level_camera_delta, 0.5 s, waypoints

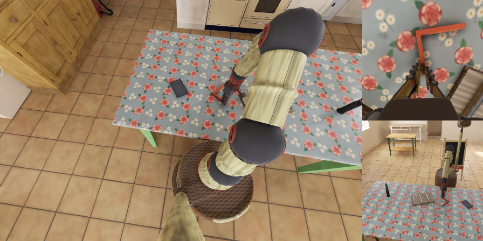R 299 823 511, 0 100 1, 81 -1 59, 12. Base. Camera 1623, 0 91 40, 100 0 0

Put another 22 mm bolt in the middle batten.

R499493501491498494500 B500500500
